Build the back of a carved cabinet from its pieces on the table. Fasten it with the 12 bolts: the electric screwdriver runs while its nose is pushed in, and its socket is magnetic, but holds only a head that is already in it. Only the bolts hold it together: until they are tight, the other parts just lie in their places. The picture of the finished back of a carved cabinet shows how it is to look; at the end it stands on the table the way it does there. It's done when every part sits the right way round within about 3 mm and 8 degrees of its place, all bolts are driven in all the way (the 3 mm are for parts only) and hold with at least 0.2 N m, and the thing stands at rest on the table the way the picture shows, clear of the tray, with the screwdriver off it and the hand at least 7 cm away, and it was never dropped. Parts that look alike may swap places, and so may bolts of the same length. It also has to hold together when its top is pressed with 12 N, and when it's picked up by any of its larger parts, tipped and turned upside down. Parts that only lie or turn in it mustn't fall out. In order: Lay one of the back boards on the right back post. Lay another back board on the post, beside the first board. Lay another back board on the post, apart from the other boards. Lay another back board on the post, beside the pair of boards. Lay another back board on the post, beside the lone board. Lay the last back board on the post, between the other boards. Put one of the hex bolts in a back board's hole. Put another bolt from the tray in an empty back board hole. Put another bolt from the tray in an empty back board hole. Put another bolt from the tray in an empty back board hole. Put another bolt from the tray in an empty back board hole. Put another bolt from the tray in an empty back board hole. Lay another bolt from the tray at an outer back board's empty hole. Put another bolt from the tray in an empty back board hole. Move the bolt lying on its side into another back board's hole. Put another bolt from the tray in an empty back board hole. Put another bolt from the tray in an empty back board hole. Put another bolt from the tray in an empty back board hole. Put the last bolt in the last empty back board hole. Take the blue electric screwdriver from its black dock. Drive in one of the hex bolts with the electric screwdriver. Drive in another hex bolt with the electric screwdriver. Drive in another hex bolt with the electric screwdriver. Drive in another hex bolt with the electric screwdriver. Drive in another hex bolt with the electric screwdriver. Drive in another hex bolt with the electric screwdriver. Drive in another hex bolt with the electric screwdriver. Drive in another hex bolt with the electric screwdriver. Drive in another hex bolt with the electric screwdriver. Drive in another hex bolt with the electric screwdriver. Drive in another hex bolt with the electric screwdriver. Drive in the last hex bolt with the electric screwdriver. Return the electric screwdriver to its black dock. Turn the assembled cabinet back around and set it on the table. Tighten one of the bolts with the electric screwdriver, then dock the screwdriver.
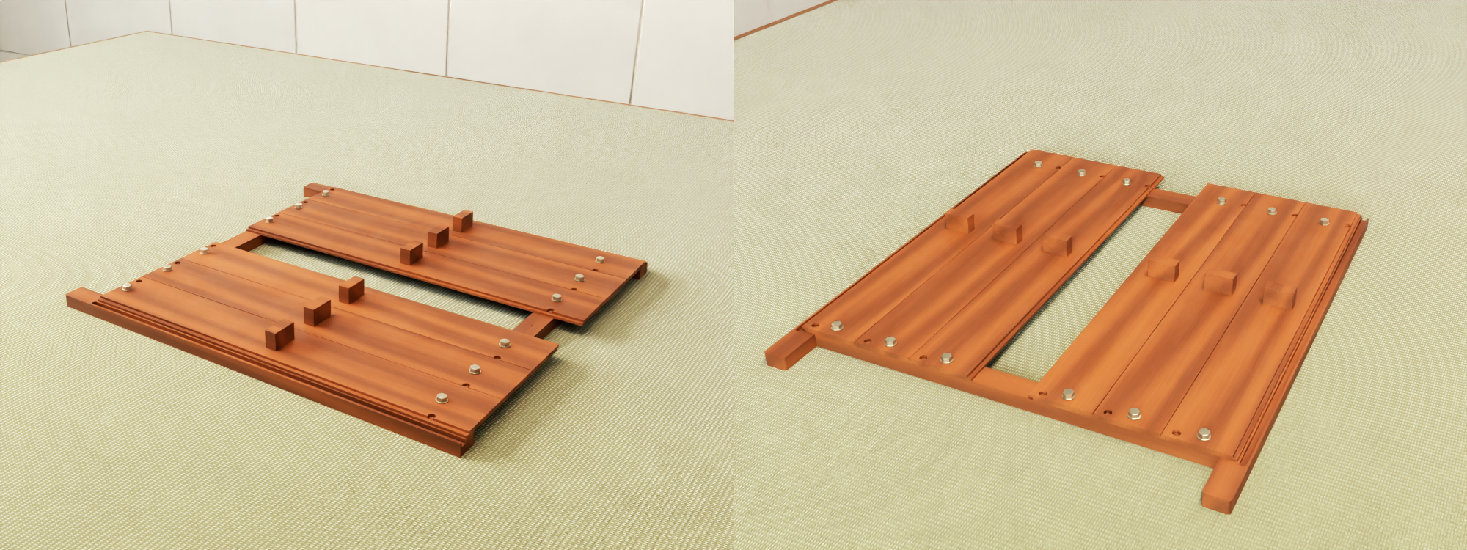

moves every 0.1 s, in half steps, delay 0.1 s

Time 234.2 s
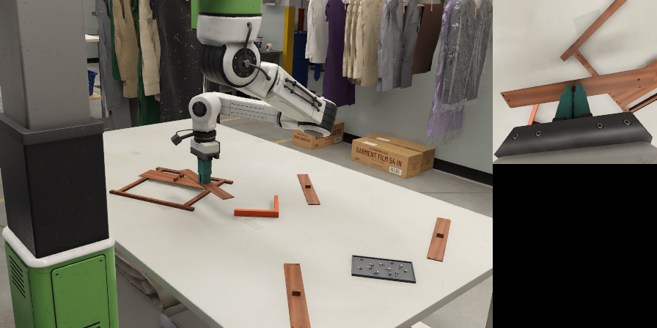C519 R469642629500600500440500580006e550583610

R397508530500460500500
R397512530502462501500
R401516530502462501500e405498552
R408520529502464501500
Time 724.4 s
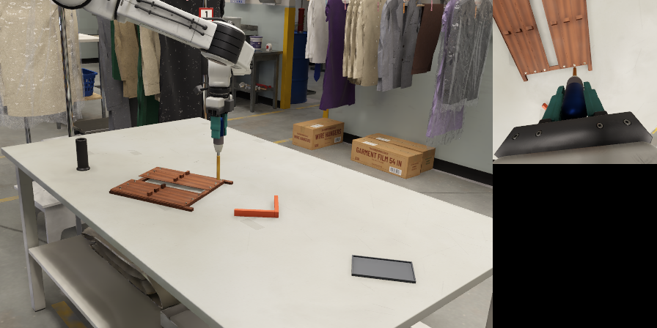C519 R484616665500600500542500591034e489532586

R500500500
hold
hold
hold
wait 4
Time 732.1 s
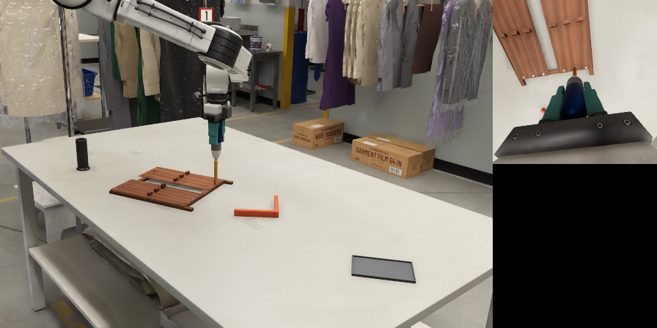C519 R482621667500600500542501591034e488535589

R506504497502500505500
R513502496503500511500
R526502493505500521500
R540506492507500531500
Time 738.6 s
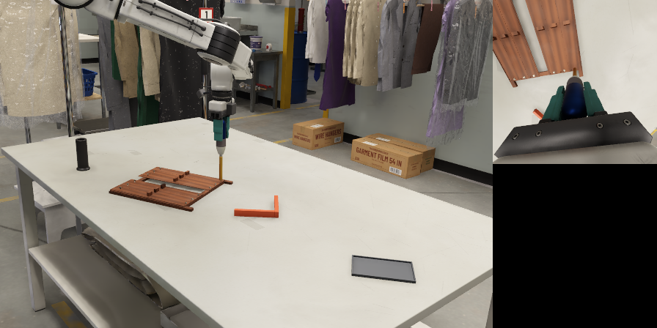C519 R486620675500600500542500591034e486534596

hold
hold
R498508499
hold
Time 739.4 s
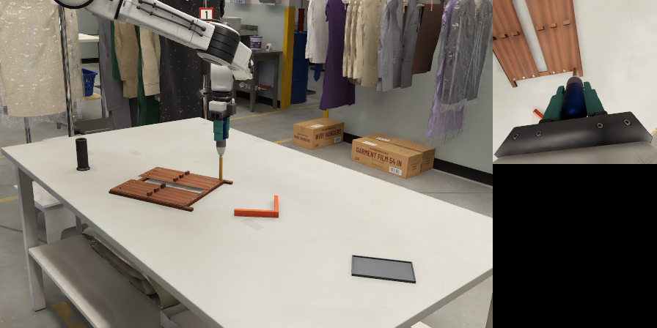C519 R486620675500600500542500591034e486534597

hold
hold
R498510499
hold
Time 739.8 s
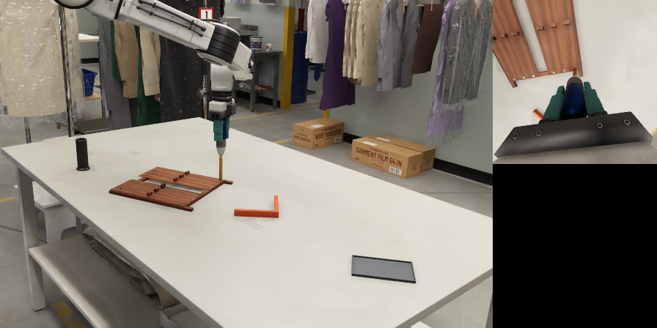C519 R486621675500600500542500591034e486534597

hold
R498510499500500500500
hold
hold
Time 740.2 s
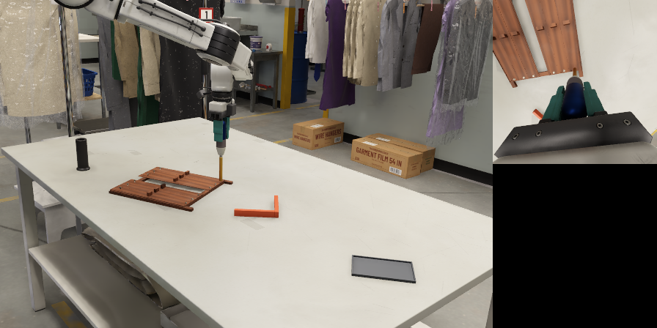C519 R486621675500600500542500591034e486534597

R499508497
hold
R497510496
hold
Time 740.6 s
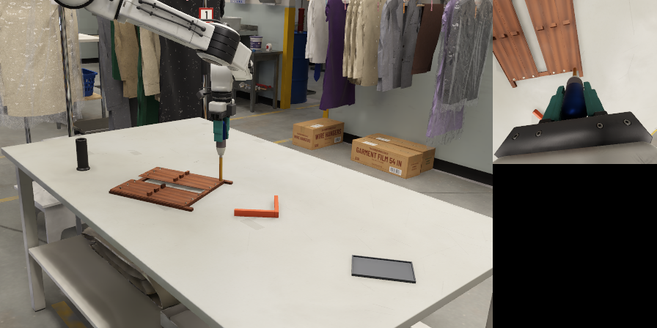C519 R486621675500600500542500591034e486534597

hold
hold
hold
R498508499
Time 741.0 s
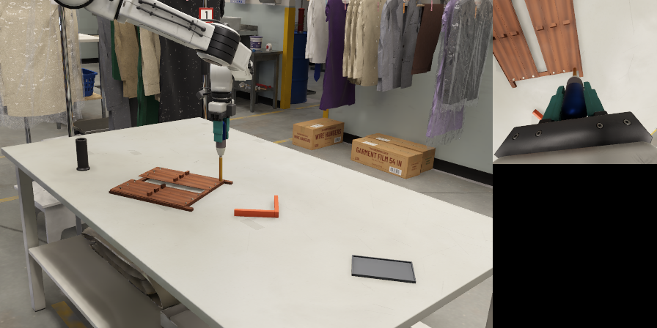C519 R486621675500600501541499591034e486534597

hold
hold
hold
hold
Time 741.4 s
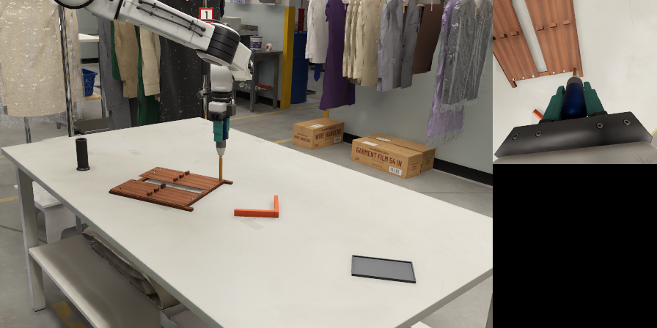C519 R486621675500600500542500591034e486534597

hold
hold
hold
hold
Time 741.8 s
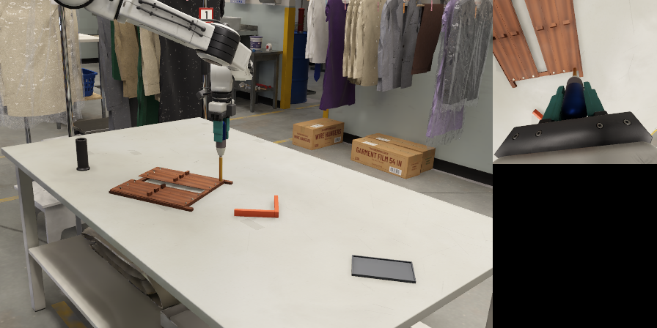C519 R486621675500600500542500591034e486534597

hold
hold
hold
hold
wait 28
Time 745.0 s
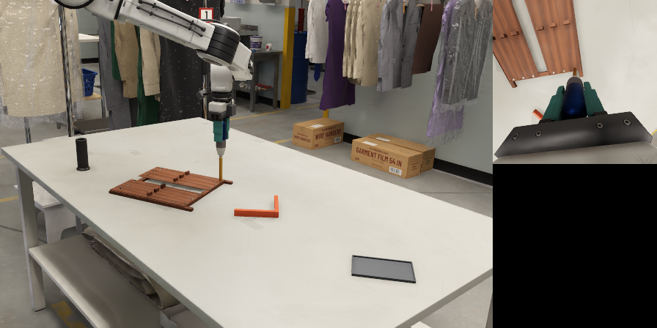C519 R486621675500600500542500591034e486534597

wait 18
R498506499498500499500
R492504503497500496500
R484502505494500490500
R475502509491500482500
R465506516489500474500
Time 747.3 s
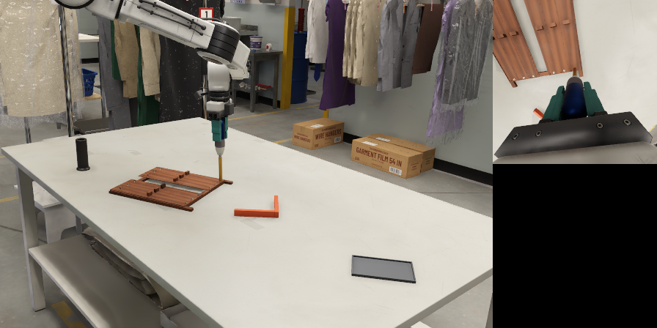C519 R483621676507600497542500591034e485532602

R459512519484500469500
R455516522482500466500
R459516519485500468500
R467512512489500474500
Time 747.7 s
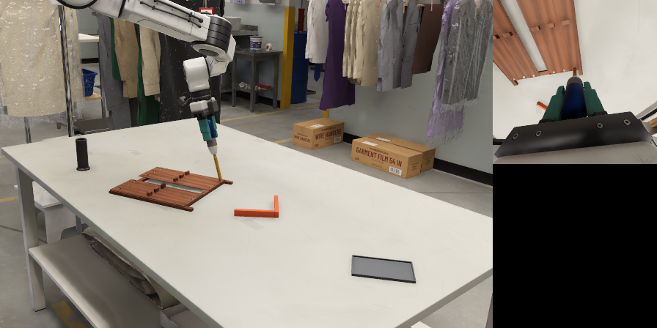C519 R475622680531594485542500591034e477530620

R480502508492502485500
R488494505
R483480507501500503500
R467468516504500509500
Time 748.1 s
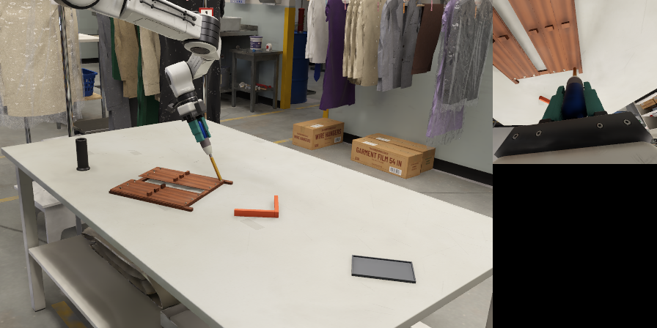C519 R471622682539590481543501590034e473530625

R448462527508500515500
R427460536510500521500
R416464540512500524500
R413472542513500527500e490512506
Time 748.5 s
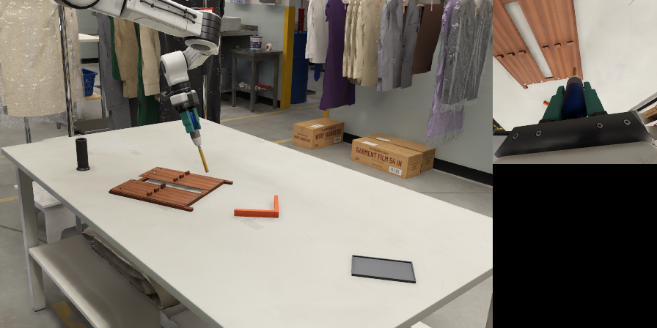C519 R460616687530594486543501591034e473528626

R418484541512500524500
R425494536511500522500
R435502529510500521500
R447508524509500518500
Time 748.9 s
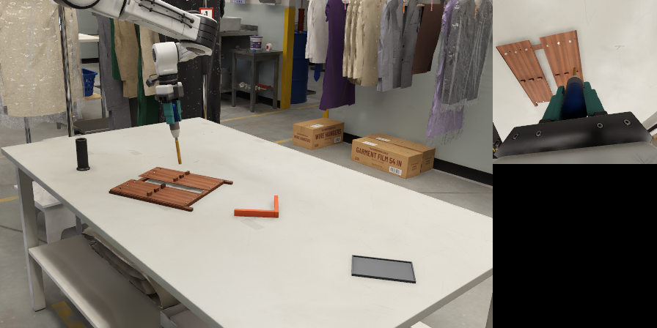C519 R440612697510599495542500591034e470532628

R459510519507500513500
R471508512504500509500
R482506509
R491506504501500503500
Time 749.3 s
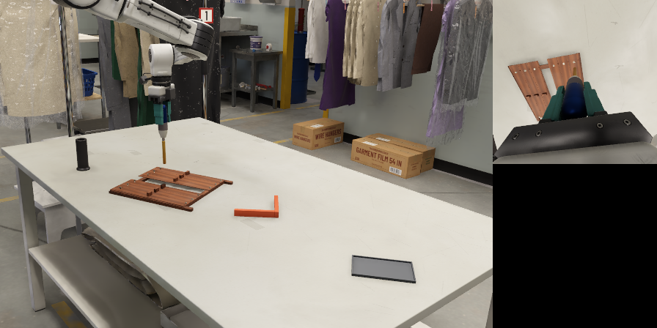C519 R433614700501600499542500591034e468534629

R497504501502500501500
R501502498
R501500498
hold
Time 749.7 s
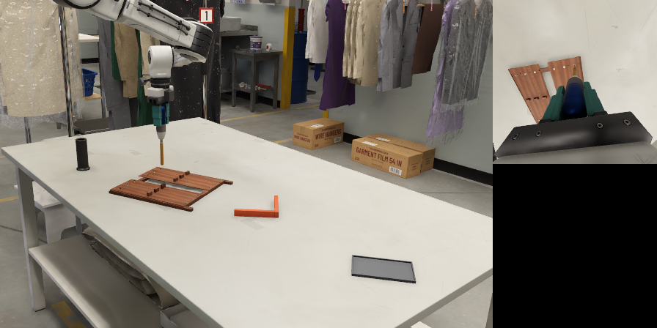C519 R432616701500600500542500591034e467536629

hold
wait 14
R497498501
R495500502
R492502503
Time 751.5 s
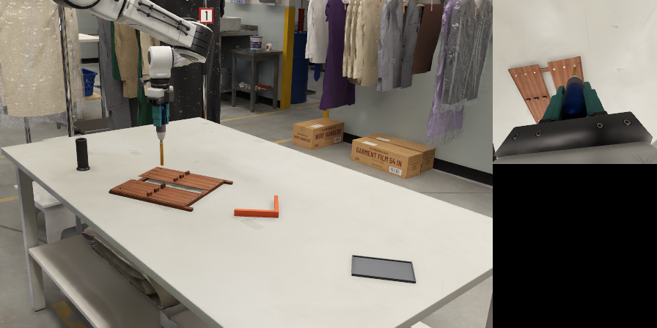C519 R431616701500600500542500591034e467536629

R492504503
R494504503
R496506503
R497506501
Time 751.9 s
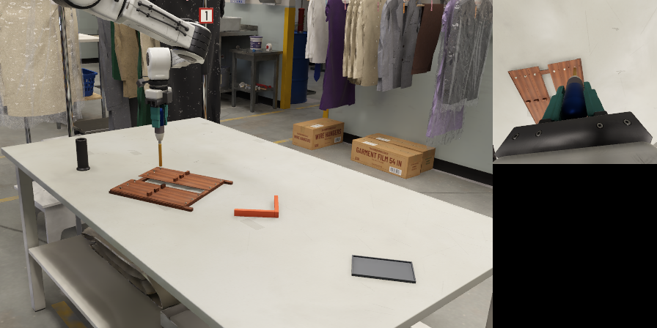C519 R430618702500600500543500591034e465536630

R498506499
R498504499
R500504500
R500506500
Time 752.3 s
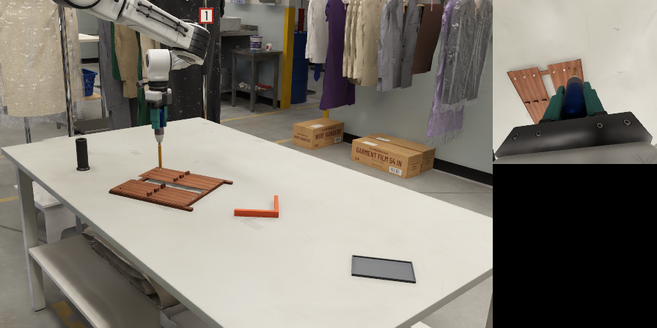C519 R430619702500600500542500591034e465537631

hold
R498506499
hold
hold
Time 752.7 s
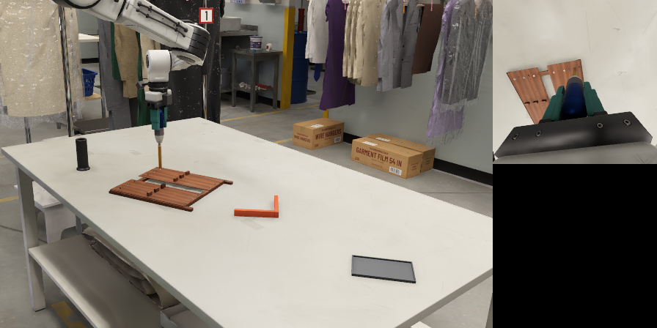C519 R430619702500600500543500591034e465537631

hold
hold
hold
hold
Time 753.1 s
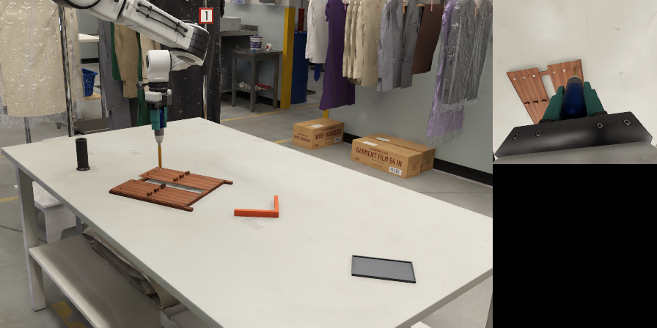C519 R430619702500600500542500591034e465537631

hold
R499504497
R499506497
R501508498
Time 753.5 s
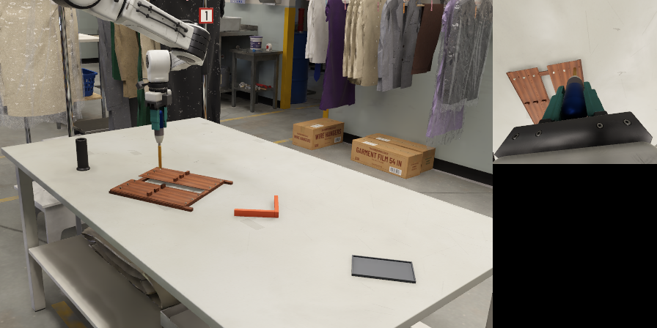C519 R430619702500600500542500591034e465537631

R501510498
R499510497
R499510497
hold
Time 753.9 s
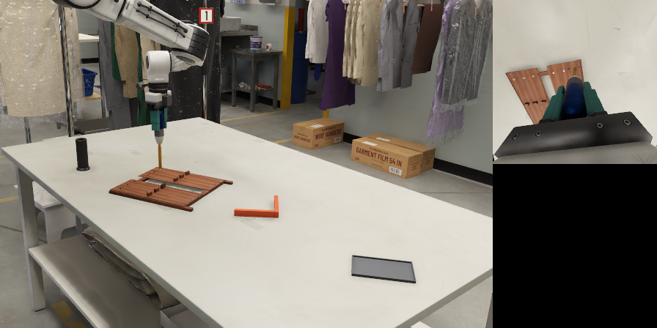C519 R430620702500600500543500591034e464538630

hold
R500508500
hold
hold
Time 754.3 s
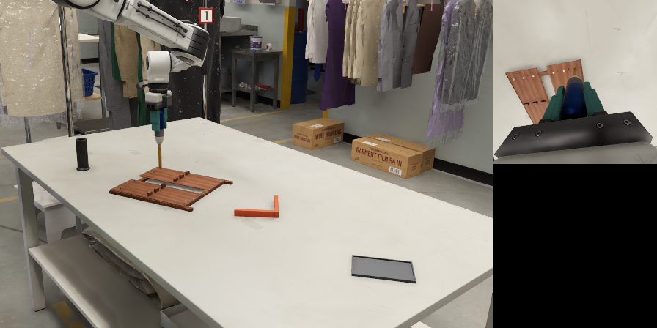C519 R430620702500600500543500590034e464538631

R499508497
hold
R501508498
R500508500
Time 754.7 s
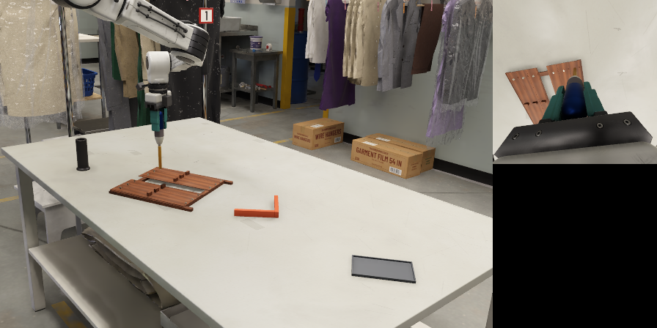C519 R430620702500600500542500591034e464538631

R500510500
hold
hold
hold
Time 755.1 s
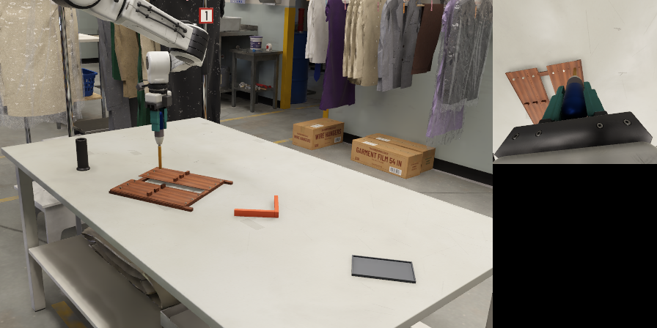C519 R430621702501600500542500591034e464538631

hold
hold
hold
R499508497
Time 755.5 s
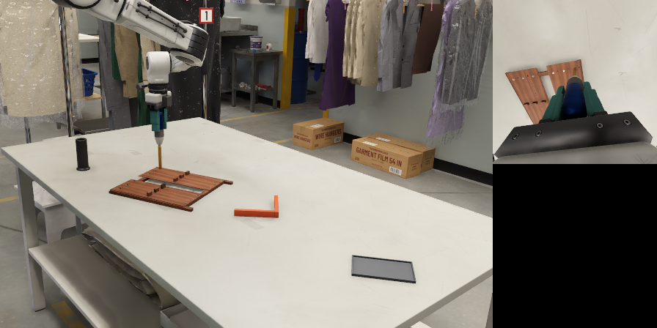C519 R430621702501600500542500591034e464538631

hold
hold
R501508498
hold
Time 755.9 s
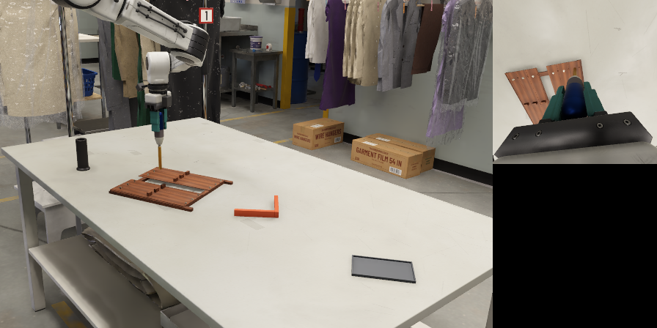C519 R430621702501600500542500591034e464538631

hold
R501508498
hold
hold
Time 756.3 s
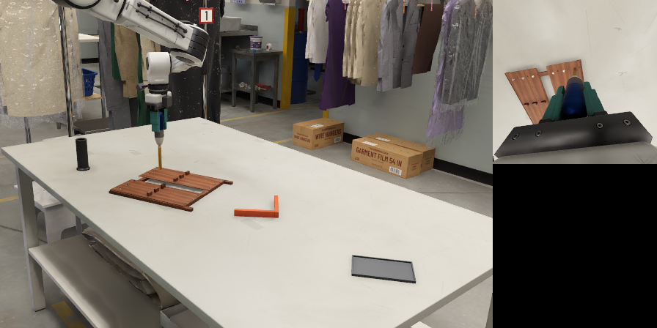C519 R430621702500600500542500591034e464538631

hold
hold
hold
hold
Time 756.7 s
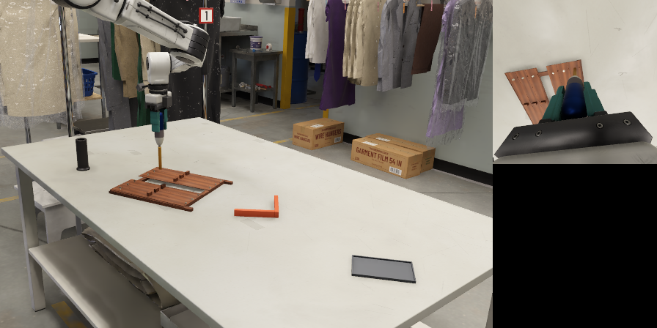C519 R430621702500600500542500591034e464538631

hold
hold
hold
hold
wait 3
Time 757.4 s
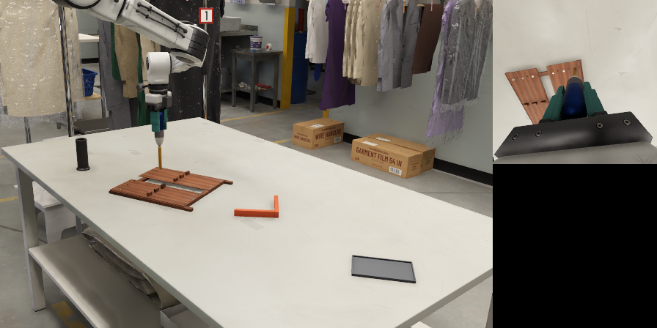C519 R430621702500600500542500591034e464538631

hold
R499506497
R498504495503500499500
R498502487510500498500
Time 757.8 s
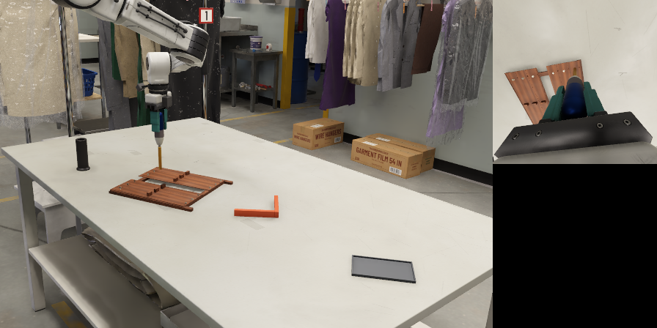C519 R430621702501600500542499591034e464538631

R496500478517500498500
R494502463525500495500
R491506452533500492500e543520426
R489512447538500493500
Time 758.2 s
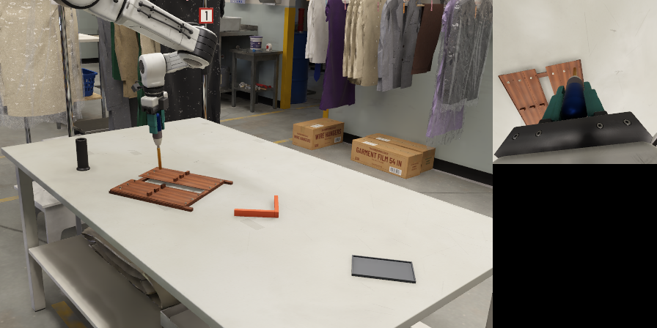C519 R428621696504599517542483589034e470538623

R490514450536500492500
R492510460528500494500
R494502472517500498500
R497492485
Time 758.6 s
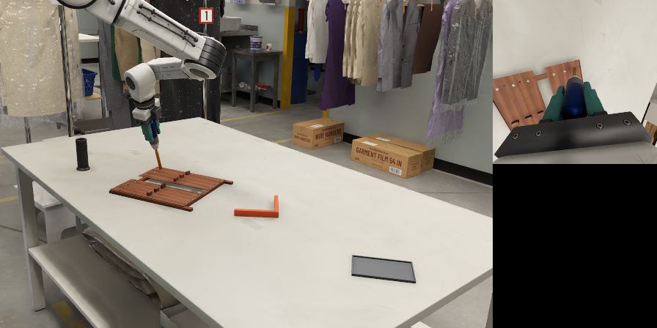C519 R426623687510591541541459582034e477544607

R499484497497500501500
R501478507485500503500
R502474513475500505500
R502472517467500508500
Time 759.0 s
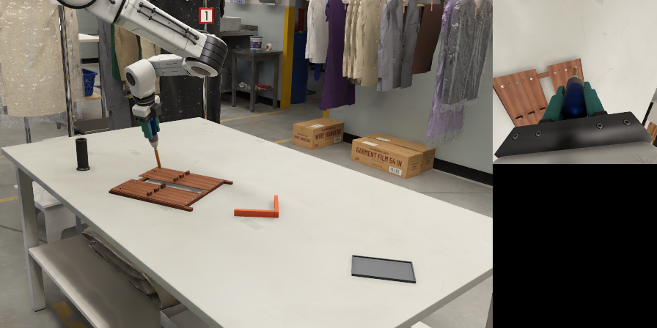C519 R427619687508594532541467585034e477541610

R503474520464500508500
R505480521467500508500
R504488518469500507500
R502494513478500504500
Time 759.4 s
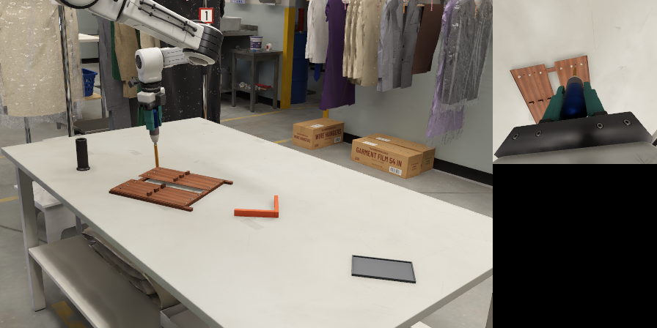C519 R428615691502600507543493590034e473536621

R502498510487500502500
R502500505495500502500
R502500501497500501500
R498500499
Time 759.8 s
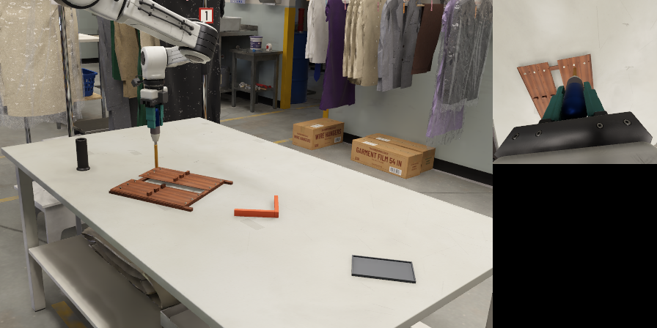C519 R428615692500600500543500590034e471536625

R497500501
hold
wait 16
R498500499
R496500500
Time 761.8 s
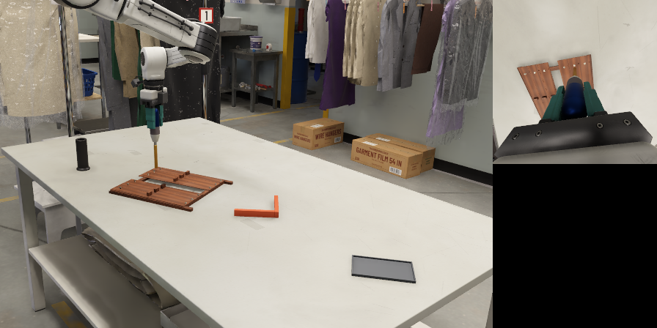C519 R428616692500600500542499591034e470536625

R492502503
R491502504
R494504503
R496504503
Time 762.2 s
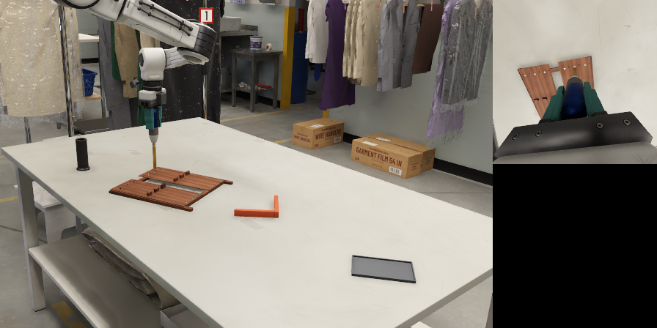C519 R426617693500600500542500591034e469536626

R497506501
R497506501
R498506499
R498504499
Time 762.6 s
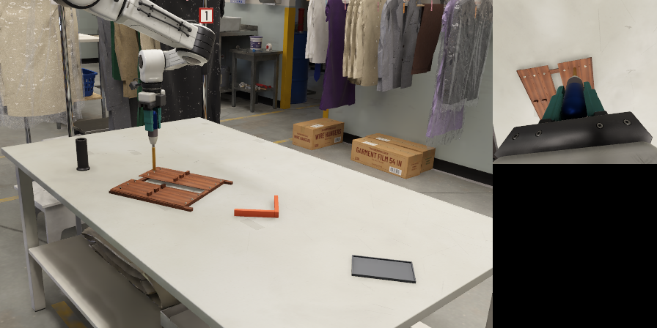C519 R426618693500600500543499591034e469537626

R498506499
R499508497
R501506498
R501506498499500502500
